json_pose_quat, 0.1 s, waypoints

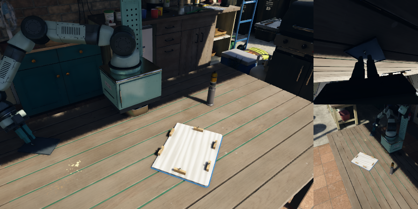R 19 -526 38, 51 29 -81, -50 87 0, 13. Camera 930 -479 697, -69 47 -55, 56 83 1
{"arm": {"position": [0.019, -0.526, 0.038], "rotation": [0.299, -0.246, 0.919, 0.077], "gripper": 0.013}}

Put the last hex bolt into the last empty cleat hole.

{"arm": {"position": [0.019, -0.526, 0.035]}}
